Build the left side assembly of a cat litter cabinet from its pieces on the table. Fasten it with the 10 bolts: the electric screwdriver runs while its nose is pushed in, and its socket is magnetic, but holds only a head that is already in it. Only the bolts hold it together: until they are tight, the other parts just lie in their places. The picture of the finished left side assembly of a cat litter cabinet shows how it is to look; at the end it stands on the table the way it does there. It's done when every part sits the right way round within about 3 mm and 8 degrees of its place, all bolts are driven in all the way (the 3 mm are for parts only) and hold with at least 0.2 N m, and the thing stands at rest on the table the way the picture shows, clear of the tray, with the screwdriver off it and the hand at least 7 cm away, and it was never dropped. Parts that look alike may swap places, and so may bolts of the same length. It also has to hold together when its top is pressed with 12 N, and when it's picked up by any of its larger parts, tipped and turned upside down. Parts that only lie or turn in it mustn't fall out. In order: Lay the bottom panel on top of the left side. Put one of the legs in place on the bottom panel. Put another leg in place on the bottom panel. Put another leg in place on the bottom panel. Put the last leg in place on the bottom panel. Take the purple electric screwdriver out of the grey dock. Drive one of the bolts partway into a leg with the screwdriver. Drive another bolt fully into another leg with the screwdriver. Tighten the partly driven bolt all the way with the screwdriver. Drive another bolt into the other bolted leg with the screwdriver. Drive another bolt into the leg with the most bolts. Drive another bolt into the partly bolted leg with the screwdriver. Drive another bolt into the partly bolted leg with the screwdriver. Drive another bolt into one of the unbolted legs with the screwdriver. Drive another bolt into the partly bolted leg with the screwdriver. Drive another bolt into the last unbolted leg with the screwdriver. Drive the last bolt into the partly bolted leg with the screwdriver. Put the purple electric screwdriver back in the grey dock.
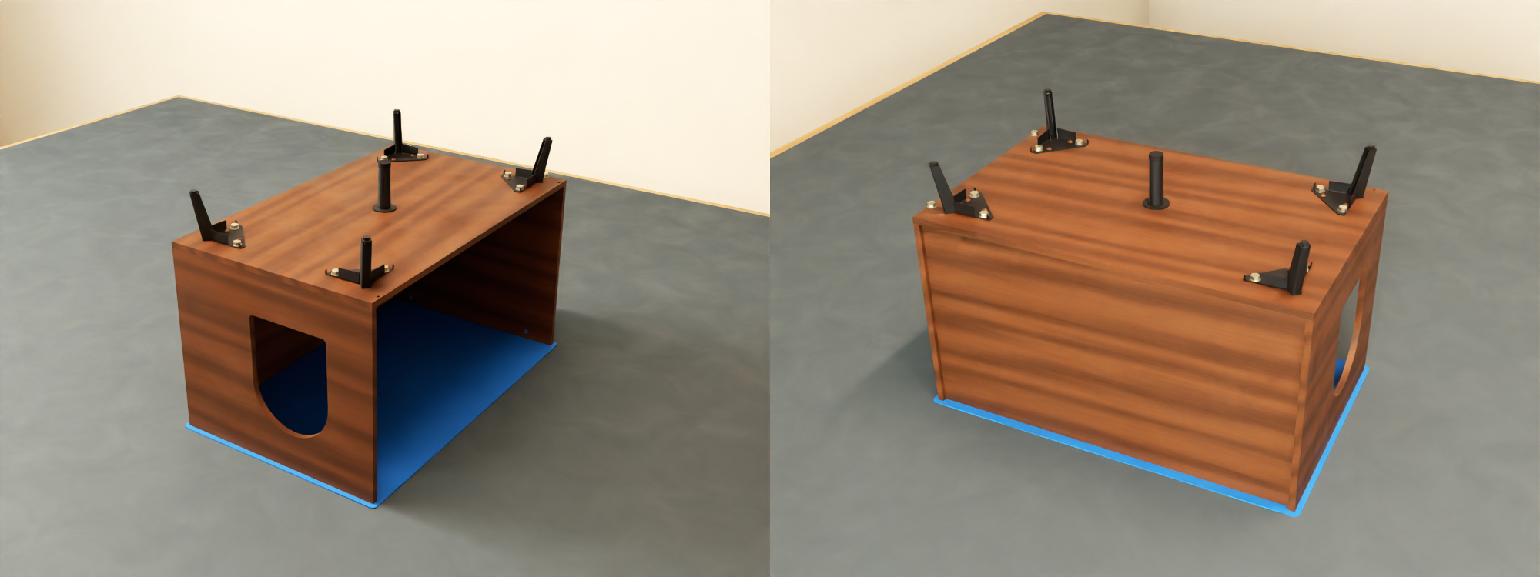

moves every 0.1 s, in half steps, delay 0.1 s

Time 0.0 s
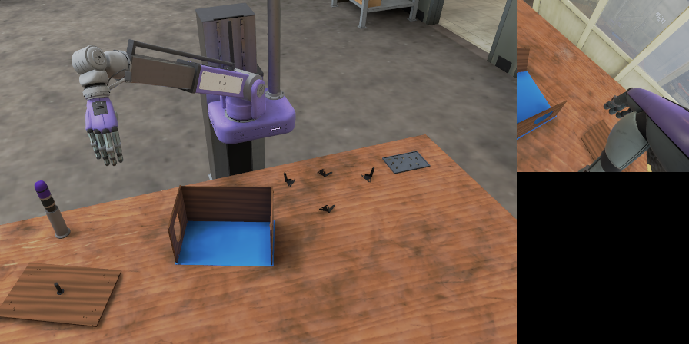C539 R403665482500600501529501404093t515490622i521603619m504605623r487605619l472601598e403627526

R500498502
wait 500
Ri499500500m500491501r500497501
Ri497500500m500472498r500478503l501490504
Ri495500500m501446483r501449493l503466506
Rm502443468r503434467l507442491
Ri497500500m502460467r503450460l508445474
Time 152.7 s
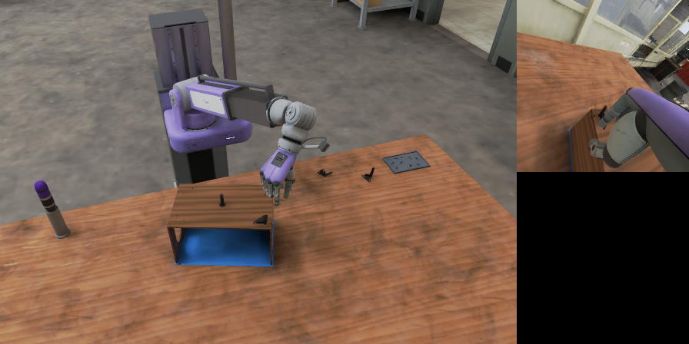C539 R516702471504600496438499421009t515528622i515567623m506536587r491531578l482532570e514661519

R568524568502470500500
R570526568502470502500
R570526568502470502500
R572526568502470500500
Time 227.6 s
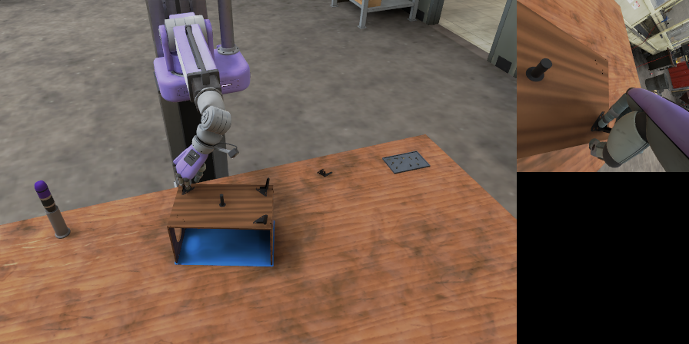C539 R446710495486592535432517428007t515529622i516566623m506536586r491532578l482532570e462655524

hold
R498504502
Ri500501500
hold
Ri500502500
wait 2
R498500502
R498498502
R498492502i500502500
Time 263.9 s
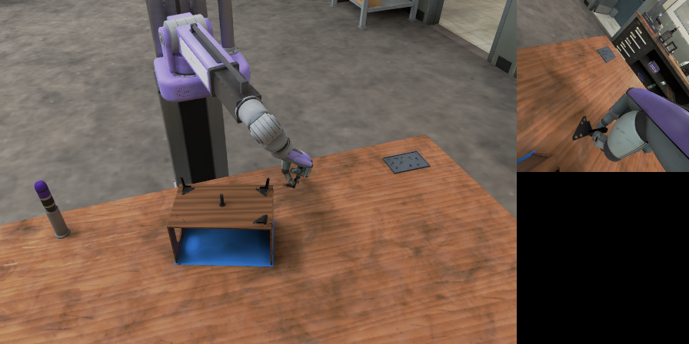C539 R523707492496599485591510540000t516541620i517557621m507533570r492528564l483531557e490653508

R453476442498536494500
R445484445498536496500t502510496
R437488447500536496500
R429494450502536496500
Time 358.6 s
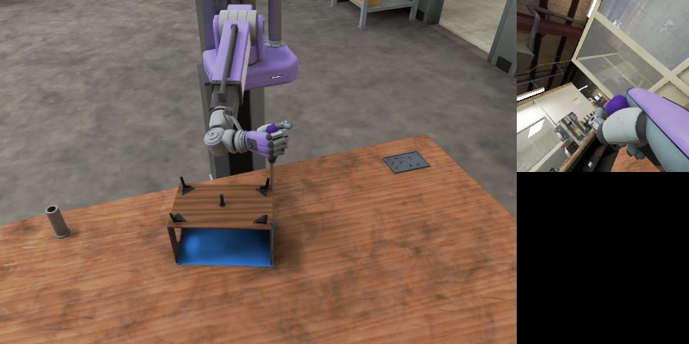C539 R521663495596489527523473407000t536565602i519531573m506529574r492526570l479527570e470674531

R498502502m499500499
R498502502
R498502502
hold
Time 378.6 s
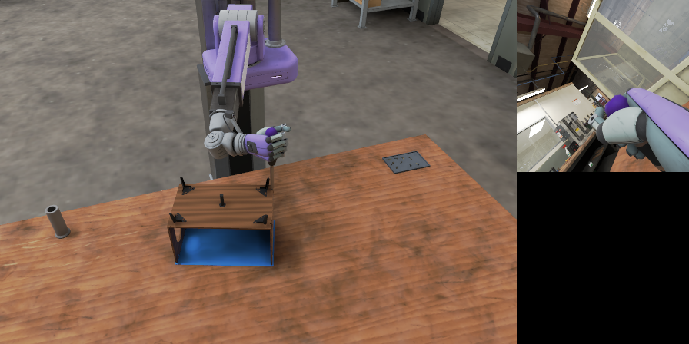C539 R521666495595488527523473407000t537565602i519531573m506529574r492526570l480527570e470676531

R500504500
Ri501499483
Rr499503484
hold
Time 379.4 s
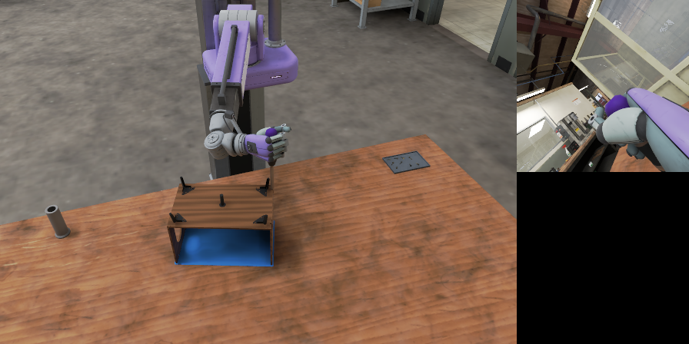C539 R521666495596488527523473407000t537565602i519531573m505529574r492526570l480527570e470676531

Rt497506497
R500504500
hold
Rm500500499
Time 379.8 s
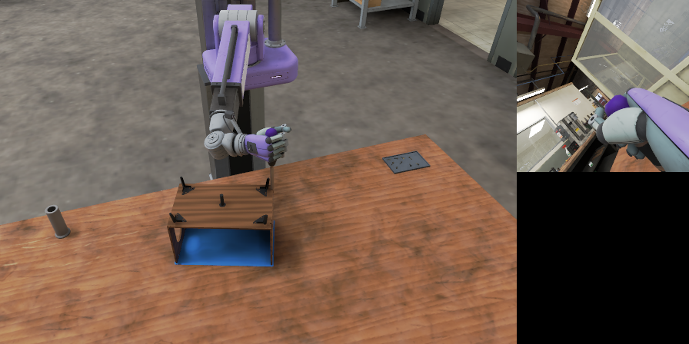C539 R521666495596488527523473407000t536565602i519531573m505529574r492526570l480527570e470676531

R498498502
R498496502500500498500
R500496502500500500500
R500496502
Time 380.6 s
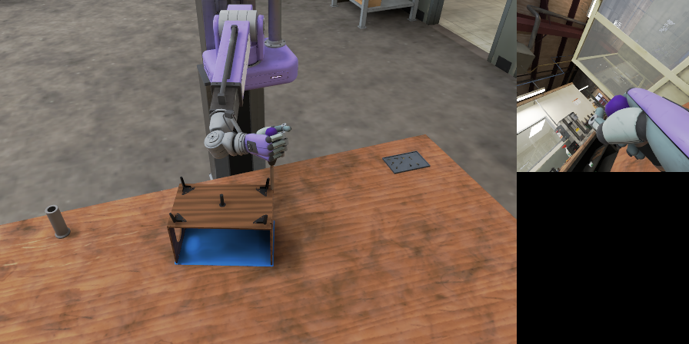C539 R521665495595488527523473407000t536565602i519532573m505529574r491526570l480527570e470676531

hold
Rr500503484
hold
hold
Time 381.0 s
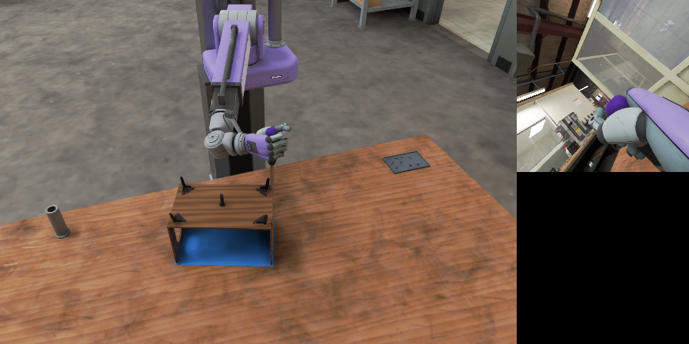C539 R521665495595488527523473407000t536565602i519532573m505529574r492526570l480527570e470676531

hold
R502498502502502502500
R508500498504502504500
R514504491509500510500i501499484
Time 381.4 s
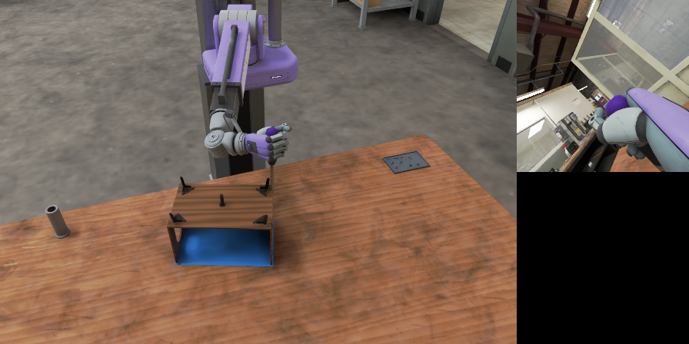C539 R522666495596489527523474406000t536565602i519532573m505529574r492526570l480527570e470675531

R523508479515500515500
R530510470521500519500
R530512466523502521500
R530514462525502521500m501500499
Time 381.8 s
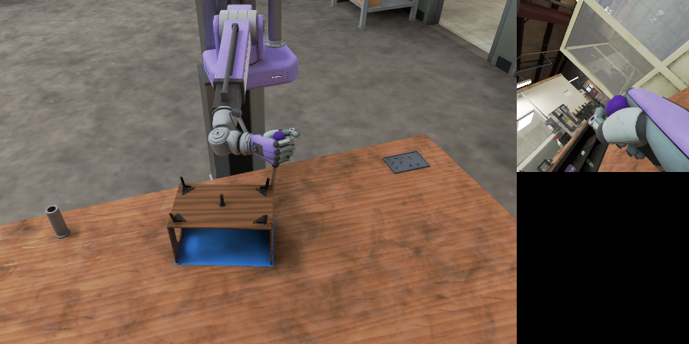C539 R527668489596498527526489404000t536565602i519531573m505529574r492526570l480527570e473670527

R532518464525502521500
R532520464525502521500
R528522470523502521500
R527522474519502519500
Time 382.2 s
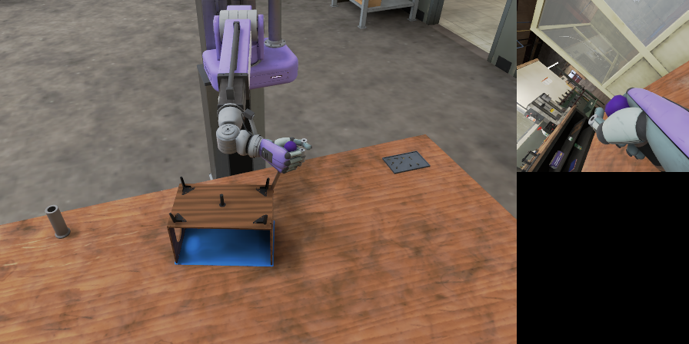C539 R534672482596508527526509404000t536565602i519531574m506529574r492526570l480527570e479665521

R519518481515502515500t497507495
R513514485513502511500m500500499
R506504494
R500494500m499500499
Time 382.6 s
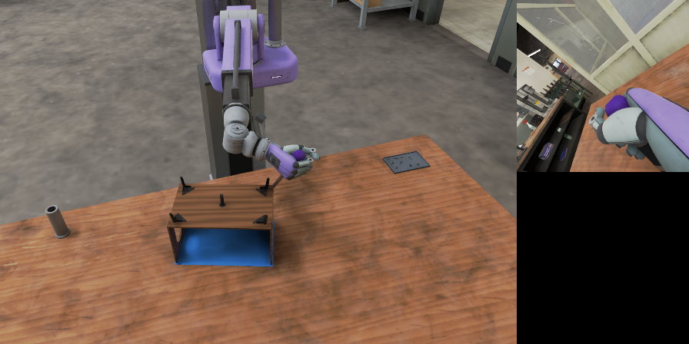C539 R537675479595514528525519405000t536566601i519531574m506529574r492526570l480527570e482663517

R498484502
R500482502t498506497
hold
hold
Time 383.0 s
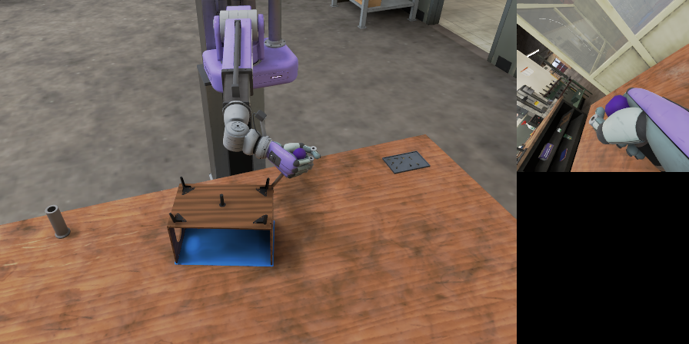C539 R538673479595514527524519405000t536566602i519531574m505529574r492526570l480527570e482661517

hold
hold
hold
hold
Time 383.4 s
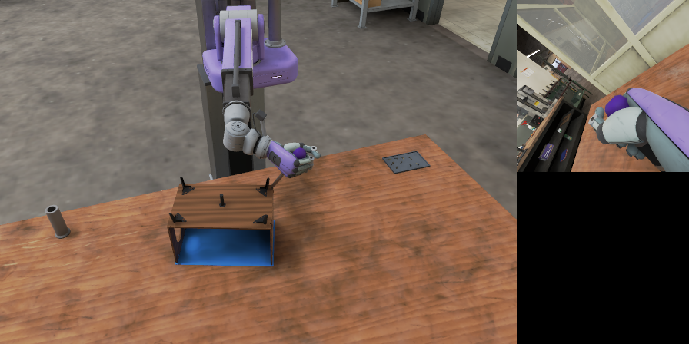C539 R538673479595513527524519405000t536565602i519531574m505529574r492526570l480527570e482662517

hold
hold
Rt498506497m501500499
hold
hold
Rt498506496
hold
hold
hold
Rm500500499
Rr500503485
hold
Rm499500499
hold
hold
hold
hold
hold
hold
hold
Rm501501499
Rl504500482
hold
hold
Rm500500499
hold
hold
Rm500499499
Rt498505497r500503484l503500483
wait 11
Rm499500499
hold
hold
hold
hold
hold
Rm501500499
hold
hold
hold
hold
hold
hold
hold
hold
Rt498506496
hold
hold
Rt498506497
hold
hold
hold
hold
hold
hold
Rr499503484
hold
hold
Rm499501499
hold
hold
Rm500500499
Rr500503484
hold
hold
Rm501500499
hold
Rm501499499
hold
hold
Rm500500499
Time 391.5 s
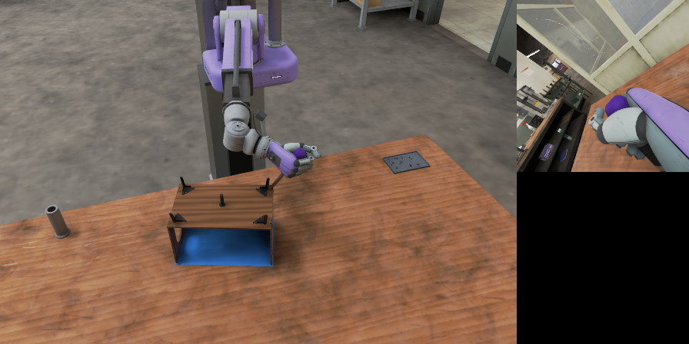C539 R538673479595513527524519405000t536565601i519531574m506529574r492526570l479527570e482662517

hold
hold
hold
hold
Rm499500499
hold
Ri501500484
Rt498507496
hold
hold
Rr500503484
Rm501500499
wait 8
Rl503500483
hold
hold
hold
Rt497506495m499500499
hold
hold
hold
Ri501499484
Rt498505498
Rm501500499
hold
hold
R500490502
R502478500
R504466498
R504456496
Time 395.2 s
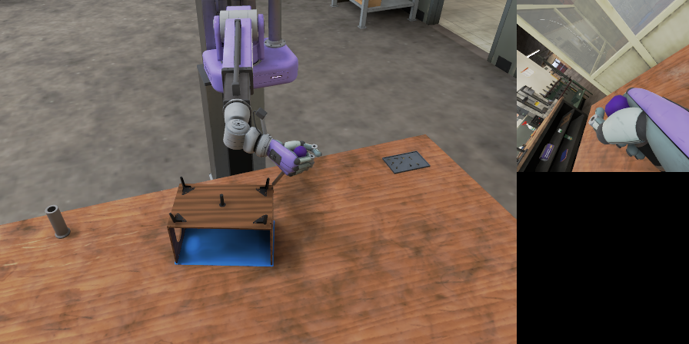C539 R538671478595513527524519405000t536565602i519531574m506529574r492526570l479527570e482660517

R506456500500498502500
R508466506
R515480515500494498500
R523492525500490496500
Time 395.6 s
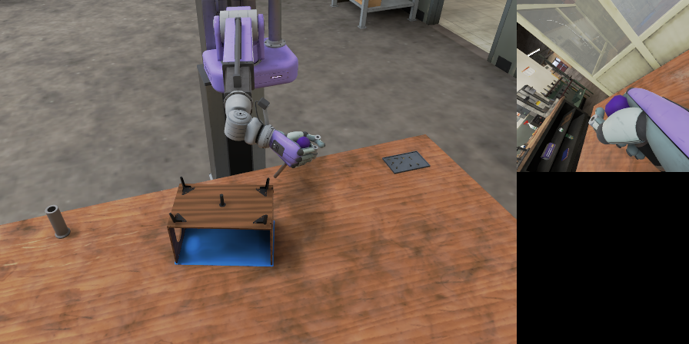C539 R540663479595513529526519405000t536565602i519531574m506529574r492526570l479527570e484653517

R534504538500486494500
R543512552498482494500
R550518563498478492500
R552520569497474490500t498506497
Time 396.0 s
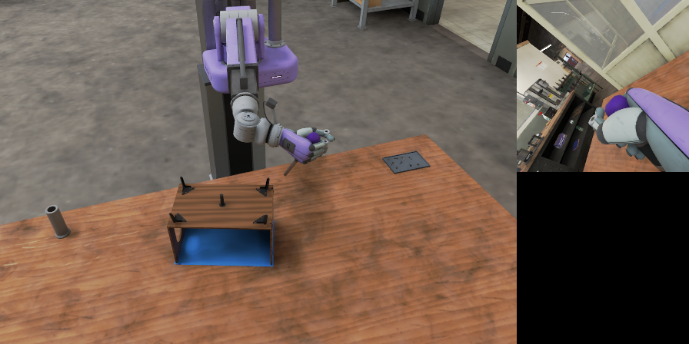C539 R549666489591508540538517409000t536565602i519531574m506529574r492526570l479527570e490658520

R556524575497472488500m499500499
R559522581497472488500l504500482
R559524583497472488500
R559524583497472488500
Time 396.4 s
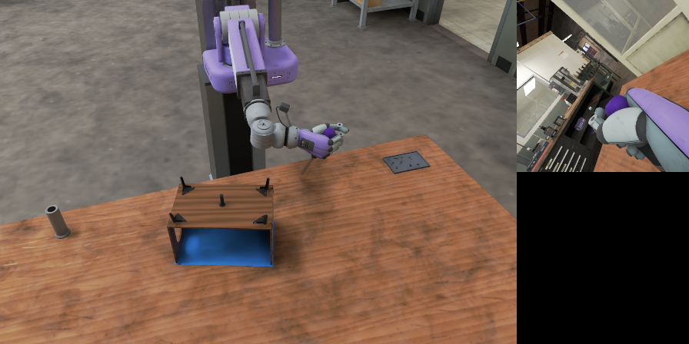C539 R561671505582501557556511418000t536565602i519531573m505529574r492526570l480527570e499666525

R561524585497472490500
R563522585498472492500
R563520585498472492500m501500499
R563522583496474492500t499506496
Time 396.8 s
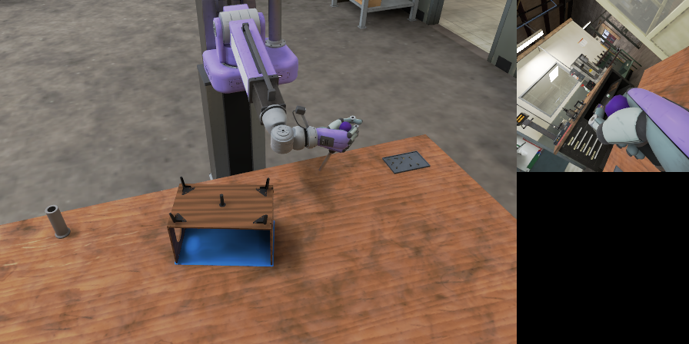C539 R574676523570496572572505430000t536565602i519531573m505529574r492526570l480527570e512674531

R561524581495476490500l503500483
R561528583497476490500
R563530585497474490500
R563530585497474490500
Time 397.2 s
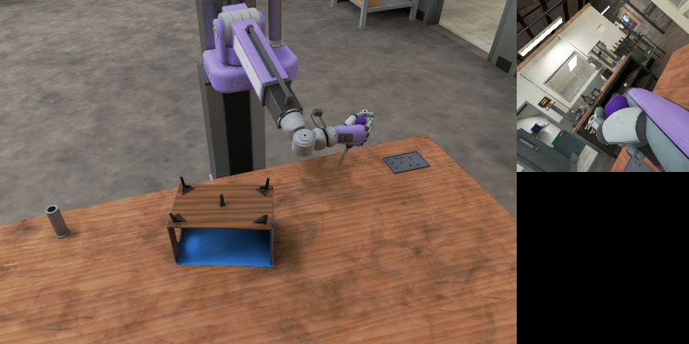C539 R586681541556492582583498444000t537565602i519531573m506529574r492526570l480527570e525682537

R563528585497474490500
R561526583497476488500
R561526581495474488500
R563526579495474488500
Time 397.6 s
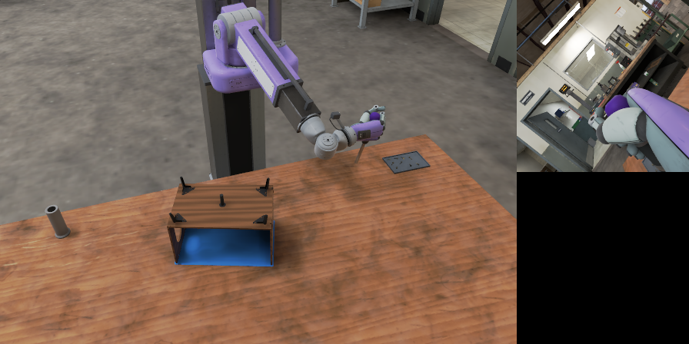C539 R599687558539488591591489460000t537565602i519531573m506529574r492526570l480527570e542691544

R564526577495474490500
R567526580495472490500t498506497
R564524579495474488500
R558524573495476488500
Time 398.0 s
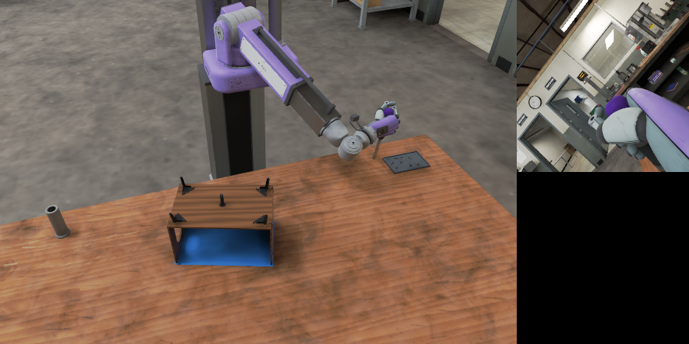C539 R612693575520488597596481478000t537565602i519531573m506529574r492526570l480527570e560698550

R550524563496478492500t497506496
R543522556496482494500m499500499
R530522542496486494500
R518524529498492496500
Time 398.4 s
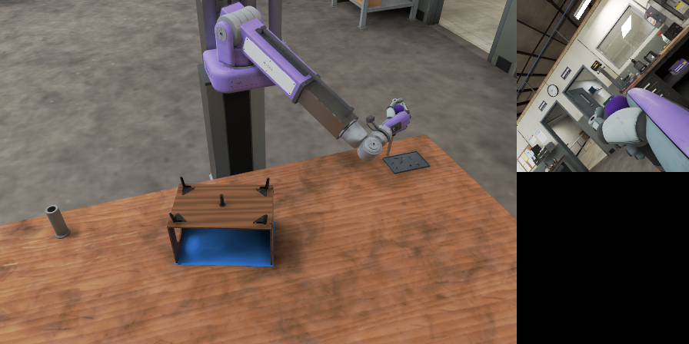C539 R620698586506489599596475491000t536565602i519531573m505529574r492526570l480527570e574704555

R509522516498496498500
R502518506i500500484
R500510502
Rm501500499
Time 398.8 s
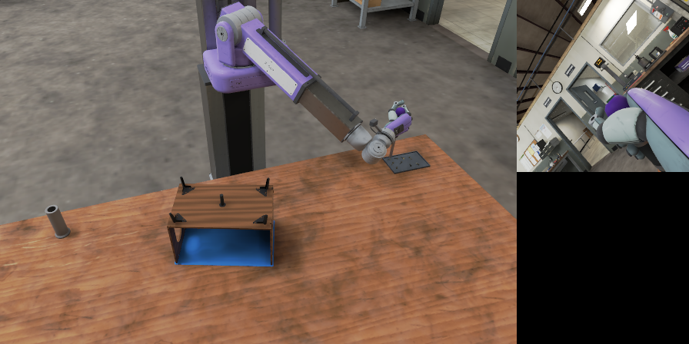C539 R622703588504489599596474493000t536566601i519531573m505529574r492526570l479527570e576708556

R498498500
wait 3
R498496502498500498500i501499484
hold
hold
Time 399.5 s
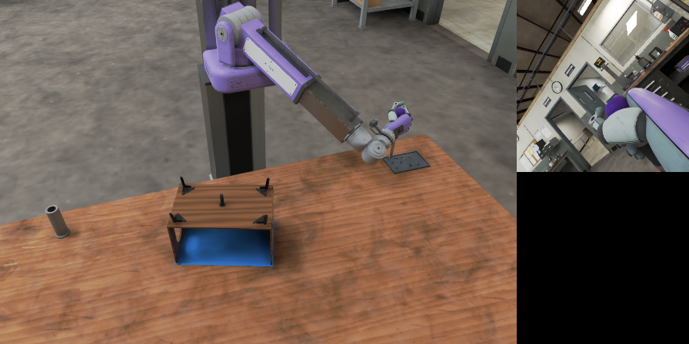C539 R622703588504489599596473493000t536566601i519531573m506529574r492526570l479527570e576708556

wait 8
Rm499500499
hold
hold
Rt498505497
hold
Rm501500499
Ri502499484
hold
hold
hold
hold
Ri501500484
hold
R498498500
R498500500
R496500502r500503485
R496500502
R496500502
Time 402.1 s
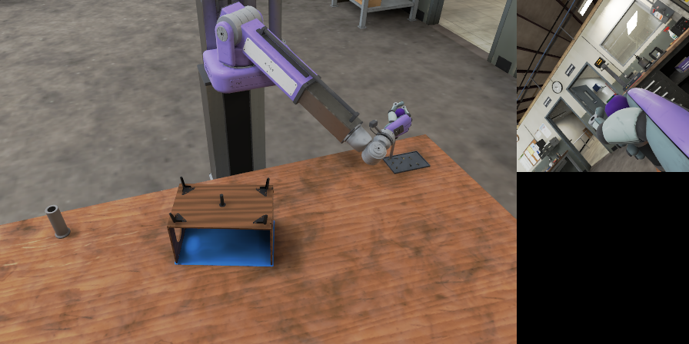C539 R622704588504489599596473493000t536565601i519531573m506529574r492526570l480527570e576709556

R498502502i500499484
hold
Rm499500500
R498498500
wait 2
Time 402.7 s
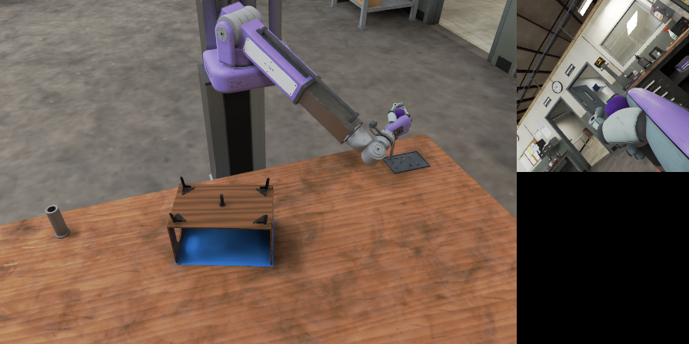C539 R622704588504489599596473493000t536565601i519531573m505529574r492526570l479527570e577709556

R498498502
hold
R496500500m501500499
hold
hold
R498498500i501499484
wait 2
